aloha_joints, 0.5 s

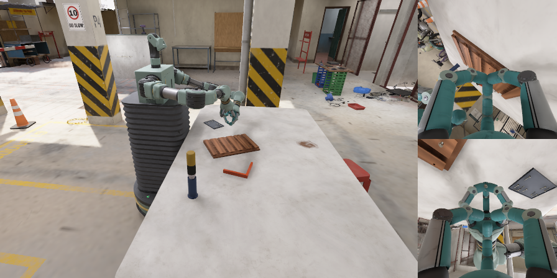R joints 91 33 -96 104 -106 57 104, 527 -8 146, 18 55 -82, -70 66 29, 14, tips 0 -15 133, 13 8 132, -13 7 133. L joints 63 22 -64 72 -100 89 84, 529 -14 74, -23 -72 -65, 20 62 -76, 0, tips 0 8 132, 7 -3 131, -7 -4 131. Torso joints 307. Base. Camera 585 -1430 702, -13 88 -47, 99 14 0
[1.094, 0.378, -1.125, 1.253, -1.741, 1.547, 1.475, 0.00, 0.000, 0.008, 0.132, 0.007, -0.003, 0.131, -0.007, -0.004, 0.131, 1.583, 0.570, -1.682, 1.821, -1.852, 0.993, 1.820, 0.10, 0.000, -0.015, 0.133, 0.013, 0.008, 0.132, -0.013, 0.007, 0.133, 0.307, 0.000, 0.000, 0.000]

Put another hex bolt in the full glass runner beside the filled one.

[1.100, 0.380, -1.123, 1.259, -1.741, 1.551, 1.482, 0.00, 0.000, 0.006, 0.130, 0.004, -0.002, 0.129, -0.004, -0.003, 0.129, 1.543, 0.606, -1.717, 1.829, -1.867, 0.936, 1.808, 0.10, 0.000, -0.015, 0.133, 0.013, 0.008, 0.132, -0.013, 0.008, 0.133, 0.302, 0.000, 0.000, 0.000]
